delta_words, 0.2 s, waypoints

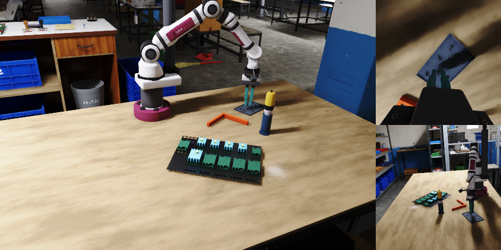R 304 588 1342, 0 100 0, 98 0 -18, 10. Camera 621, 1 47 88, 100 -2 0

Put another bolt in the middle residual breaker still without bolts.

R down 6 cw 1
